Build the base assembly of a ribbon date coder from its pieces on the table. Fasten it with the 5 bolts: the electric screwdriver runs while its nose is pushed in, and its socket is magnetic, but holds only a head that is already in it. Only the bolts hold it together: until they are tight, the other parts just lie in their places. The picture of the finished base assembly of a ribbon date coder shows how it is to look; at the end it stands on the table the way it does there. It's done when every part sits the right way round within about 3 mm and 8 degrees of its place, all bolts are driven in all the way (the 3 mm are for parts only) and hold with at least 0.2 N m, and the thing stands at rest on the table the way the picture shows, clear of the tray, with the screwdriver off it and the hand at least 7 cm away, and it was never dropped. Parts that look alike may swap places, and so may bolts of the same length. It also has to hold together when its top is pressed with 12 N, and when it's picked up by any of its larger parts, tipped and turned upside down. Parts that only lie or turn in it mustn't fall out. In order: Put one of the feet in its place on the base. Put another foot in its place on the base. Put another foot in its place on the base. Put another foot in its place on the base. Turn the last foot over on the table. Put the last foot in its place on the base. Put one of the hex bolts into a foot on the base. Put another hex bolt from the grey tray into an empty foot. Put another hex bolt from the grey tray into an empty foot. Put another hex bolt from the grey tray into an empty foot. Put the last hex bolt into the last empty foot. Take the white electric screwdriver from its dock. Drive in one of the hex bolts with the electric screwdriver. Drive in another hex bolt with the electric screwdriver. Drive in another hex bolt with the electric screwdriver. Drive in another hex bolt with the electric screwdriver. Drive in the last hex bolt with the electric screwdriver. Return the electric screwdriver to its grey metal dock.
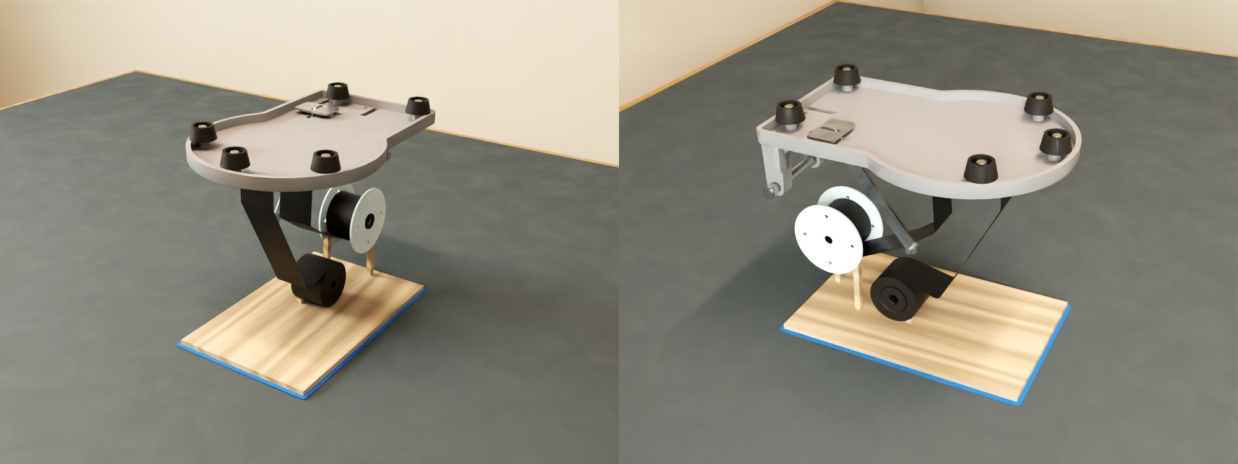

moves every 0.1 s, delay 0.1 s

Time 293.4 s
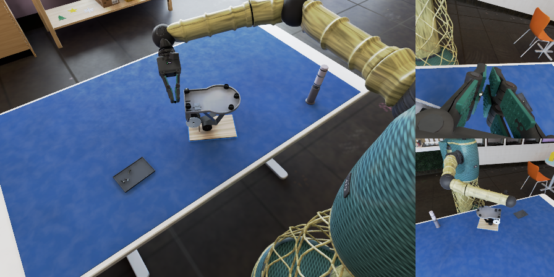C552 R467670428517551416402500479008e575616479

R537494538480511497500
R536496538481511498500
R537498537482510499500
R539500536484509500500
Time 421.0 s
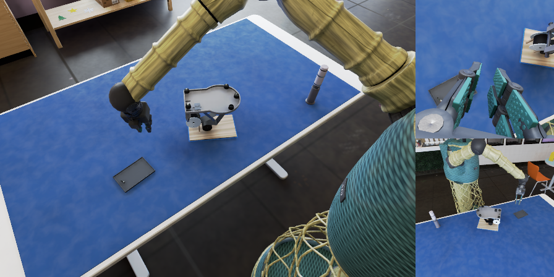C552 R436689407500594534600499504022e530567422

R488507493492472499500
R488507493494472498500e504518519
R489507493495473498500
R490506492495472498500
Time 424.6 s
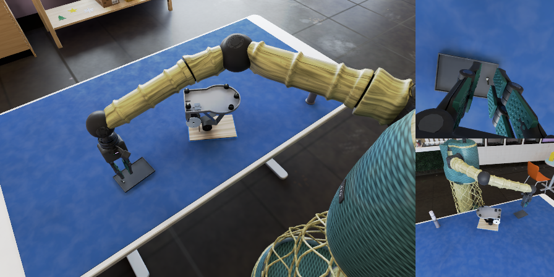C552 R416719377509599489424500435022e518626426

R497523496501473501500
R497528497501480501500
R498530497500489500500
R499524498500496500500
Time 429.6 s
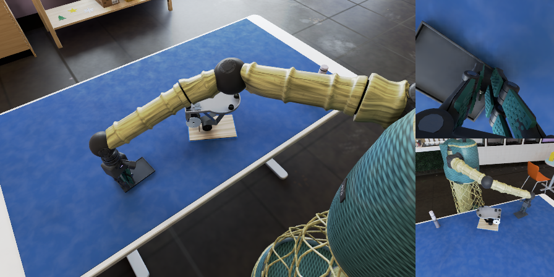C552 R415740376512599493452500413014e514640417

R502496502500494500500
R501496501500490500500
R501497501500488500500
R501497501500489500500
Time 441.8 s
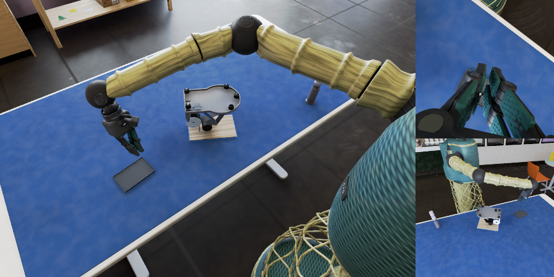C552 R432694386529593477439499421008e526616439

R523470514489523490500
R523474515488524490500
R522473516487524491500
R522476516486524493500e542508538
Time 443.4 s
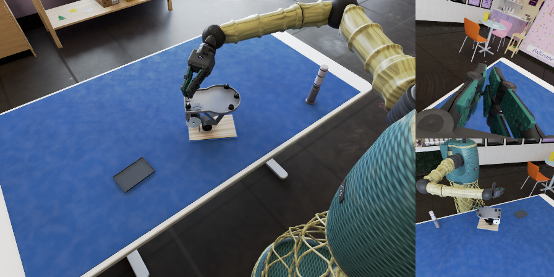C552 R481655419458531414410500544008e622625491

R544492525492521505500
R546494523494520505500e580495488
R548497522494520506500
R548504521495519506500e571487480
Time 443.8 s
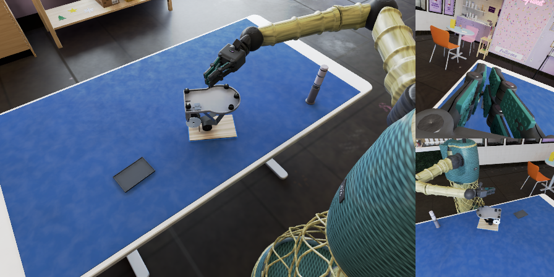C552 R500651430431518429428500570008e657626489

R546512521495517506500
R539522519496514505500
R531532515497512504500e533498485
R518540509498509503500
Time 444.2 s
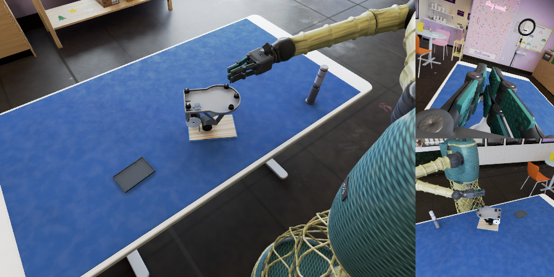C552 R520656439414507449449501586008e685621480

R506545503499506502500
R496541499500504501500
R491532497
R493522496501501500500
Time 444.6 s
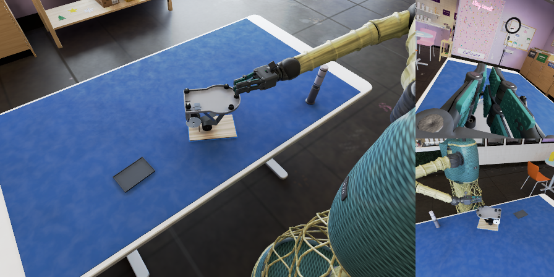C552 R524674442409503458458501591008e685623480

R496515496
R498509498
R499505498
R499504499
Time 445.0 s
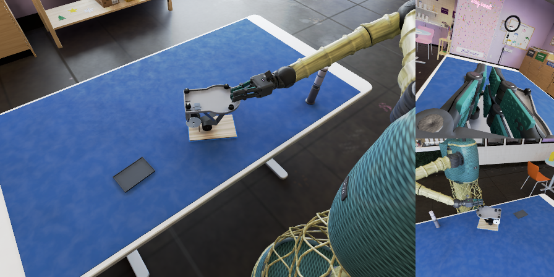C552 R522681441409503459459500591008e680625482

R500503499
hold
R500501499
hold
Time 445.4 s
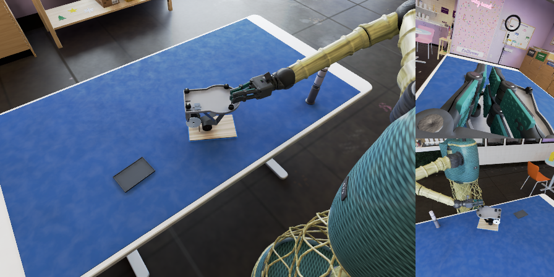C552 R522683440409503459459500591008e679625482

hold
hold
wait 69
R500501499
R499504499
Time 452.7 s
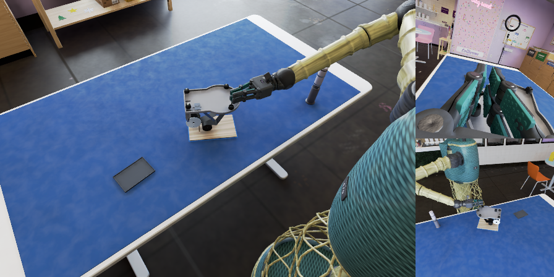C552 R522683440409503459459500591008e679625483

R499506499
R499505498
R500504498
R500504499
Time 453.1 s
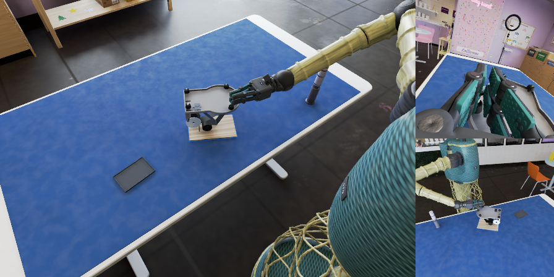C552 R522685440409503459459500591008e677625483

R500503499
R500502499
R500502499
R500502499
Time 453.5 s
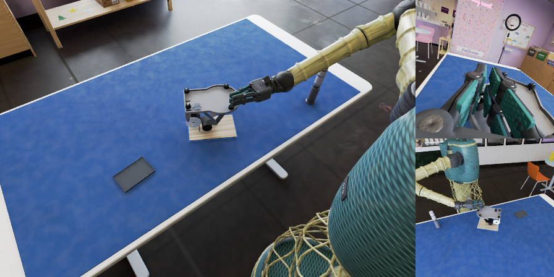C552 R522687440409503459459500591008e677625483

R500502499
R500502499
hold
R500501500
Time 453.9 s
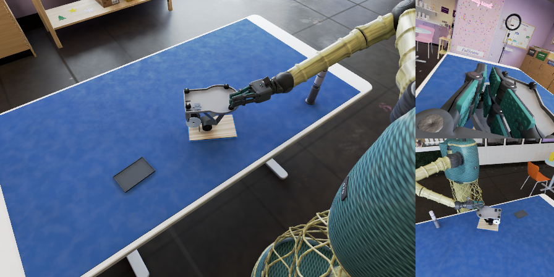C552 R522688440409503459459500591008e676625484

R500501500
hold
hold
hold
hold
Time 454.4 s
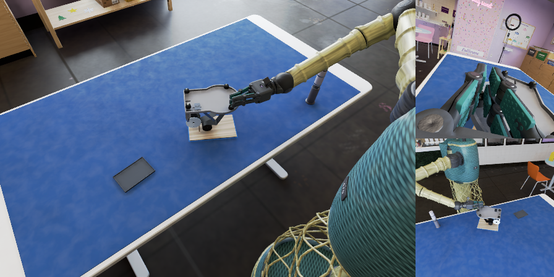C552 R522688440409503459459500591008e676625484

hold
hold
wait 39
R499500499
hold
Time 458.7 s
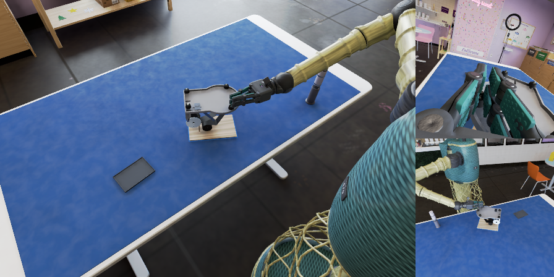C552 R522688440409503459459500591008e676625484

R499500499
hold
hold
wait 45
R500499499500500500514
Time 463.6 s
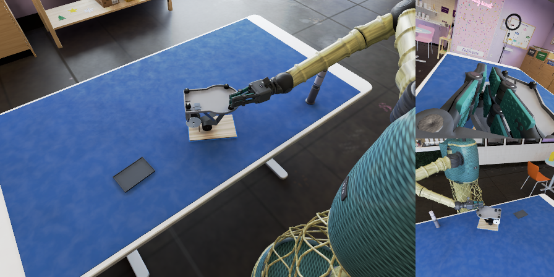C552 R522688440409503459459500591008e676625484

R500499499500500500507
hold
hold
hold
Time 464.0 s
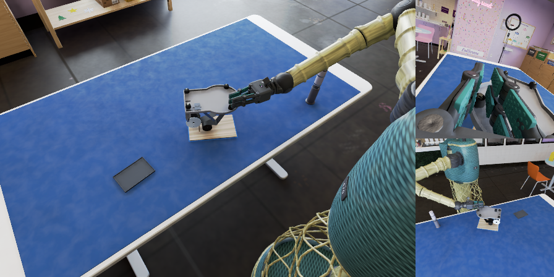C552 R522688440409503459459500591016e676625484

hold
hold
hold
hold
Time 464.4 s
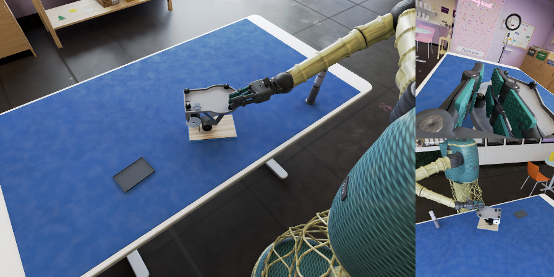C552 R522688440409503459459500591015e676625484

hold
hold
hold
hold
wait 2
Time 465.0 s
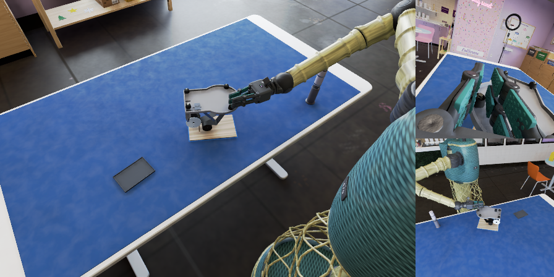C552 R522688440409503459459500591015e676625484

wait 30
R499496499
R499488499
R500477499
R500466498
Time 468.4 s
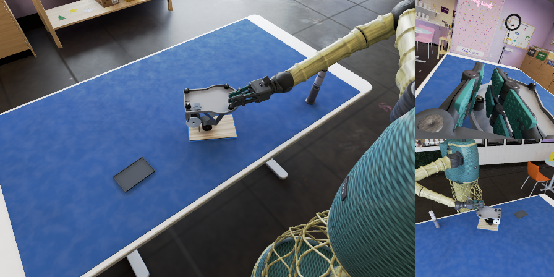C552 R521686440409503459459500591015e677625483

R500457498
R500452500
R500455500
R500462499e511493495
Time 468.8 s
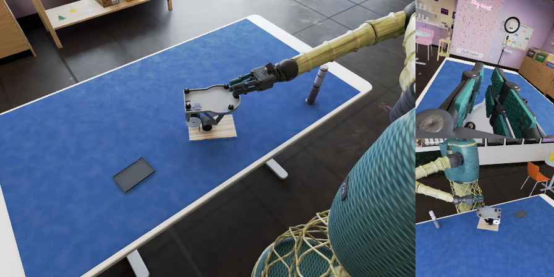C552 R521669440409503459459500591015e685624480

R500472499
R500482498
R500491499
R500496500
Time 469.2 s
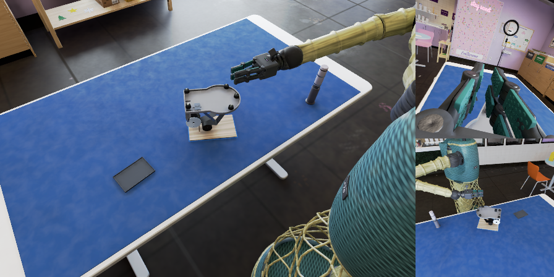C552 R522656439409503459459500591015e689622478

hold
hold
hold
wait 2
R501500500 B501500495
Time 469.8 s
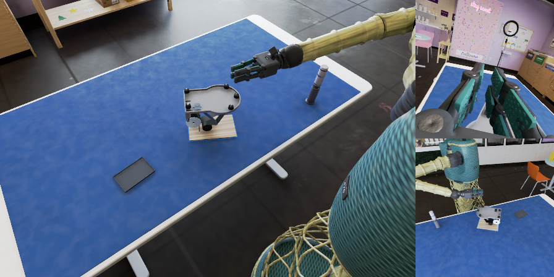C552 R522655440409503459459500591015e689622478

R506500504500501500500 B503500486
R514499510500503500500 B504500473
R522499514500504500500 B506500461
R526499515500505500500 B509500451
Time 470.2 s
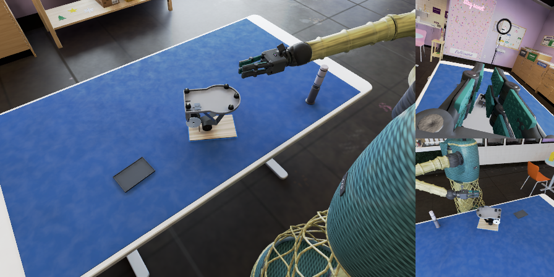C552 R532655449406503467467501594015e699622474

R525500513500505500500 B510499442
R522500511500504500500 B511499434
R522499508500504500500 B513499428
R518499505500503500500e514495484 B513499424
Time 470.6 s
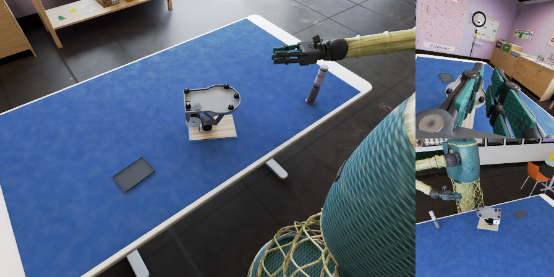C552 R562655467401503488488501599015e733621451

R513500503500503500500 B513499421
R508500501 B513499422
B513499424
R497499499 B512499429
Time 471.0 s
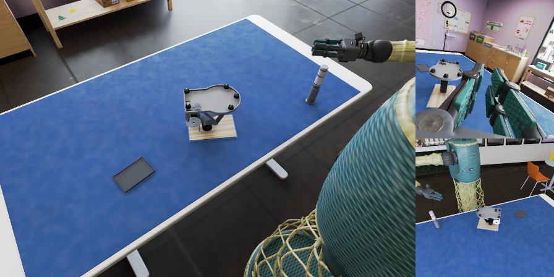C552 R608655481402503518518501598015e763620419

R491500499500499500500 B512499435
R487500500500498500500 B510499443
R482500502500497500500 B508500452
R477499501500496500500 B506500463
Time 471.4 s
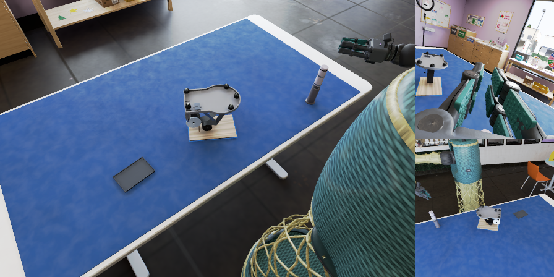C552 R634656484406503534534501594015e778620395

R473499502500495500500 B505500475
R470500503500495500500 B503500487
R468500504500495499500
R472499503500496499500
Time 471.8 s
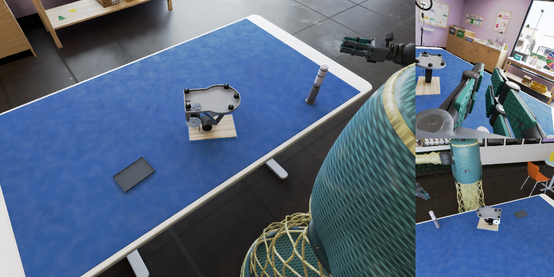C552 R632655486406503533533501594015e779621395

R481499501500497500500
R489500500
hold
R498499499
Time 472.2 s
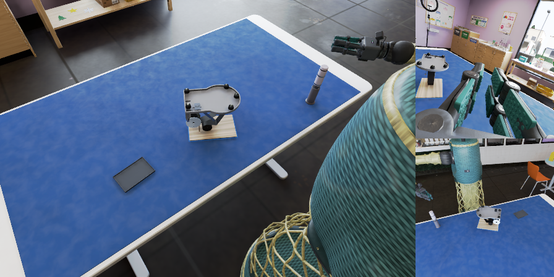C552 R625655487405503530530501596015e776621404

hold
hold
R500500500
R501500500
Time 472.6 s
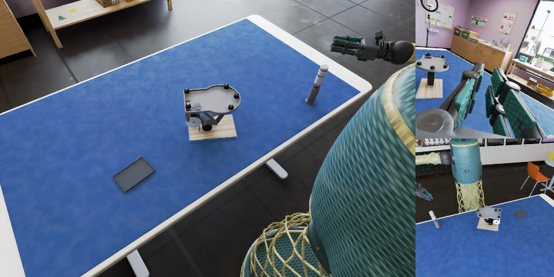C552 R625655487405503530530501596015e776621405

R499499499
R498499499
hold
hold
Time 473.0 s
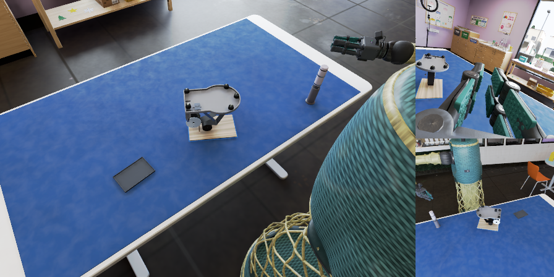C552 R624655487405503530530501596015e776622405

hold
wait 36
R496499503
R491497508500499501540
R484493516501496503540
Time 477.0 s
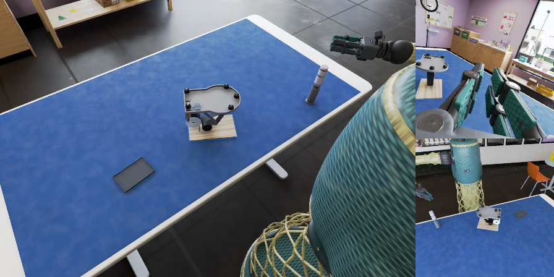C552 R624655488404503529529501596015e775622406

R478490525502492505540
R482492531502487508518
R494499532501483510500
R508508522501480508500
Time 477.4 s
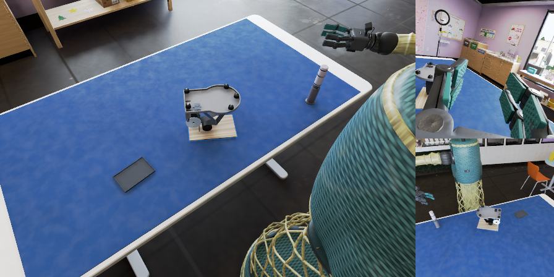C552 R617652499401493514514501599062e768620421

R518518507501477503500
R519519498501479493500
R514514497502485482500
R509509497504490475500
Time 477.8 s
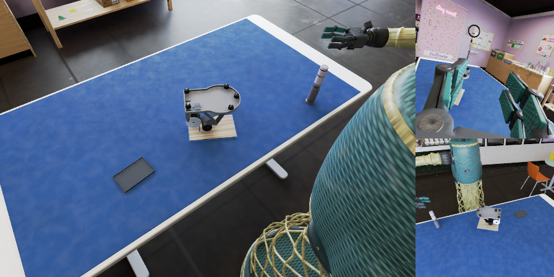C552 R624659502401496484484500599062e761618433

R505505497505493473500
R503504498507494473500
R502505498507495473500
R502505497508496473500
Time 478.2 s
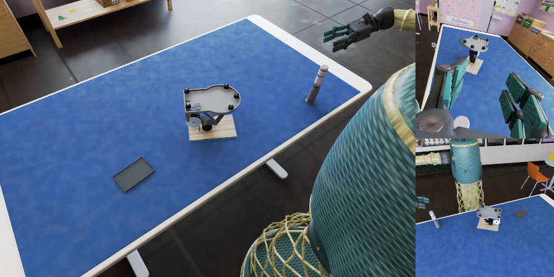C552 R626662501410534475473501596062e761615432

R502505497509496473500
R502505498509496473500e490488512
R500506498509496473500
R499507497509496473500
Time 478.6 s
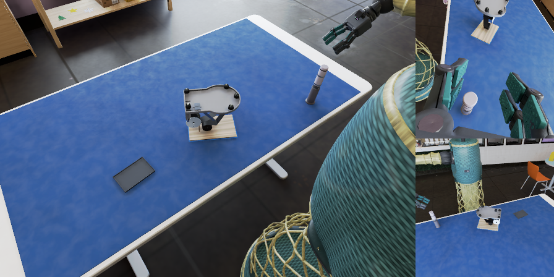C552 R627664500432569477468501595062e758610436

R498506496510496473500
R499508496510496474500
R499509496510496474500e476479522
R499512496511496474500
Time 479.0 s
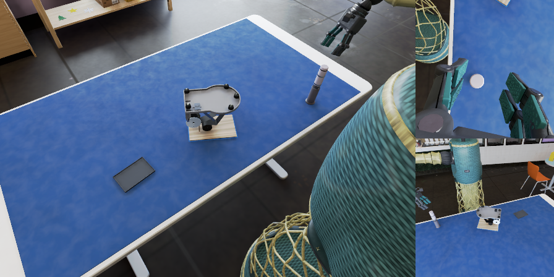C552 R628668499465592486464500593062e750601443

R499517495511495475500
R499522495509494480500
R500527494505494488500e482496515
R501527495502496494500
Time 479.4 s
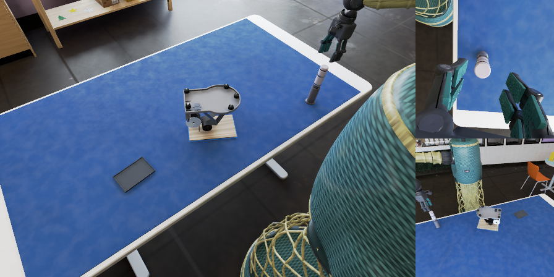C552 R628676498496600498457500590062e739593452

R502522497
R501513499501500499500
hold
hold
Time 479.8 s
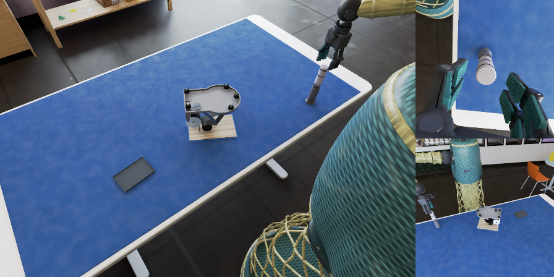C552 R628684498500600500455500589062e736594455

R499499499
hold
hold
hold
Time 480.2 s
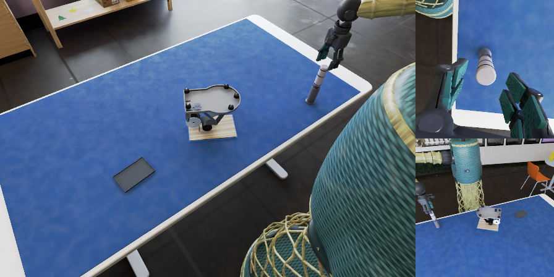C552 R628684497500600500455500589062e736594455

hold
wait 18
R499502499
R498509500
R497516500499500500500
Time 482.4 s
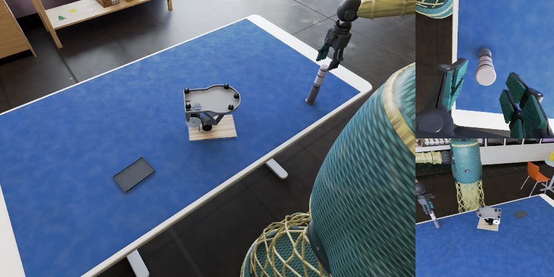C552 R628684497500600500455500589062e736594455

R498523500
R499528499e496510505
R500530499
R500528499
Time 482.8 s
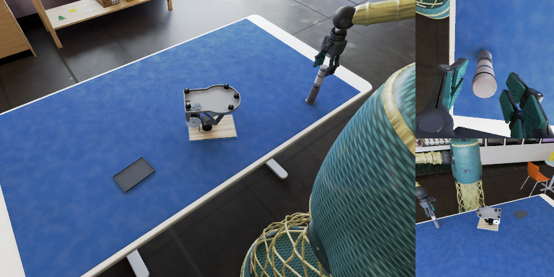C552 R627694497500600499455501589062e734596458

R499523499
R499518499
R500513500
R500509500
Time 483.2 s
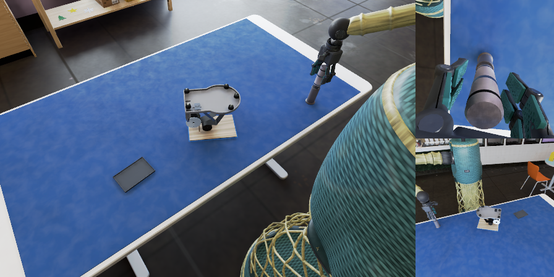C552 R627705497500600499455501589062e731599460

R500506500
R500504500
R500503499
hold
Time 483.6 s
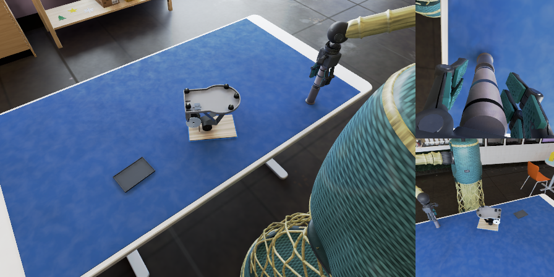C552 R628708498500600499455501590062e730600461

R499500500
R499499500500500500460
R499499500500500500460
R499500499500500500460
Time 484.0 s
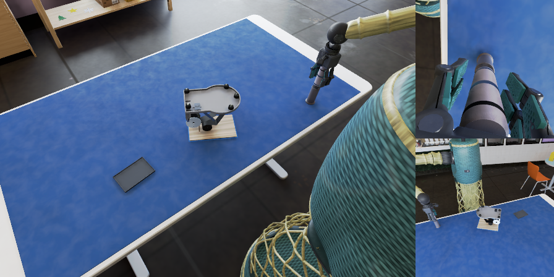C552 R628709497500600499455501590059e730600461

R499500500501500500465
hold
hold
R500500500
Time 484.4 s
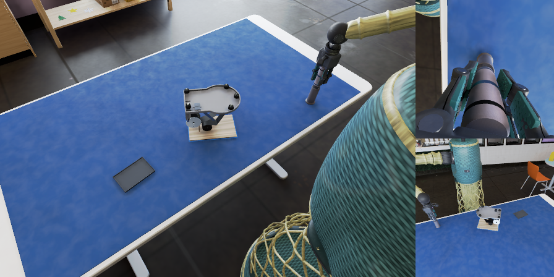C552 R628708497500600500455500590034e730600461

hold
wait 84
R499495500e503502499
R500486500
R500474499
